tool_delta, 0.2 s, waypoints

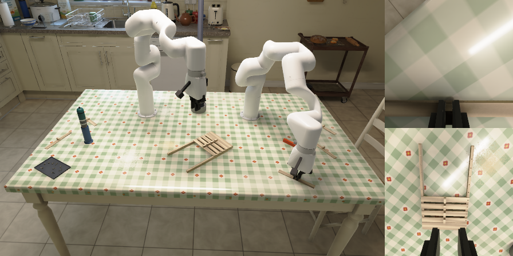R 19 598 1062, 0 100 1, -65 -1 76, 20. L 488 860 878, 0 100 -1, -79 1 62, 7. Camera 891, 0 57 82, 100 -1 0

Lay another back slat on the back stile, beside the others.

R565520497501499495500 L500500500500500500493
